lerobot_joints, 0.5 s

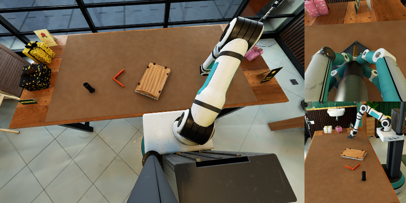R joints 31 53 108 -115 51 -50, 490 -462 67, 8 -87 -49, -54 38 -75, 20, tips 0 -22 143, 17 -7 141, 10 12 140, -11 13 142, -19 -7 143. Torso joints 675. Base. Camera 0 179 836, 38 -4 -93, -10 -100 0
{"j1.pos": 30.9, "j2.pos": 53.3, "j3.pos": 107.6, "j4.pos": -114.7, "j5.pos": 50.7, "j6.pos": -50.0, "grip.pos": 13, "thumb_x.pos": 0.0, "thumb_y.pos": -21.8, "thumb_z.pos": 143.5, "index_x.pos": 17.1, "index_y.pos": -6.7, "index_z.pos": 141.3, "middle_x.pos": 9.7, "middle_y.pos": 12.3, "middle_z.pos": 140.4, "ring_x.pos": -10.6, "ring_y.pos": 13.4, "ring_z.pos": 141.7, "little_x.pos": -19.1, "little_y.pos": -6.8, "little_z.pos": 142.7, "t1.pos": 675.0, "forward.pos": 0.0, "left.pos": 0.0, "turn_left.pos": 0.0}

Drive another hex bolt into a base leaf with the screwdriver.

{"j1.pos": 33.0, "j2.pos": 53.8, "j3.pos": 108.4, "j4.pos": -120.9, "j5.pos": 50.3, "j6.pos": -47.2, "grip.pos": 3, "thumb_x.pos": -1.0, "thumb_y.pos": -3.0, "thumb_z.pos": 131.6, "index_x.pos": -5.9, "index_y.pos": -0.7, "index_z.pos": 125.3, "middle_x.pos": -2.5, "middle_y.pos": -4.7, "middle_z.pos": 125.5, "ring_x.pos": 2.3, "ring_y.pos": -5.9, "ring_z.pos": 125.7, "little_x.pos": 6.9, "little_y.pos": -1.9, "little_z.pos": 125.7, "t1.pos": 675.1, "forward.pos": 0.0, "left.pos": -0.1, "turn_left.pos": 0.0}
